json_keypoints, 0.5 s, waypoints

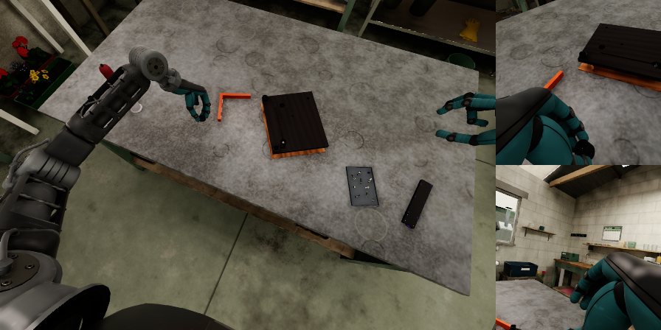R 609 -271 352, 14 69 -71, 72 42 55, 33, tips 15 23 125, 24 70 125, 6 71 126, -10 40 66. L 525 332 140, -39 -26 -89, -91 24 33, 14, tips 15 -32 125, 24 -63 126, 7 -59 125, -10 -43 55. Base. Camera 211 22 737, 33 14 -93, 40 -92 0
{"right": {"points": [591.8, -354.0, 437.1, 590.2, -281.8, 337.7, 628.2, -260.0, 366.9], "thumb": [14.9, 22.8, 124.7], "index": [23.7, 70.1, 125.3], "middle": [6.1, 70.8, 125.6], "ring": [-10.2, 39.9, 65.9]}, "left": {"points": [571.2, 362.6, 246.8, 509.6, 335.7, 146.0, 540.2, 327.5, 135.0], "thumb": [15.2, -32.3, 124.5], "index": [23.6, -62.7, 125.6], "middle": [6.6, -59.1, 125.0], "ring": [-9.8, -42.8, 55.3]}, "base": [0.0, 0.0, 0.000]}

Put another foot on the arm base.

{"right": {"points": [592.0, -354.1, 437.3, 590.4, -282.0, 337.9, 628.4, -260.2, 367.1], "thumb": [14.8, 22.6, 124.7], "index": [23.7, 70.0, 125.3], "middle": [6.1, 70.9, 125.6], "ring": [-10.1, 40.0, 65.8]}, "left": {"points": [574.2, 318.3, 252.4, 508.0, 261.6, 169.3, 525.1, 260.3, 159.0], "thumb": [17.1, -46.3, 120.1], "index": [22.1, -52.7, 122.4], "middle": [6.5, -55.1, 123.5], "ring": [-9.8, -42.7, 55.5]}}
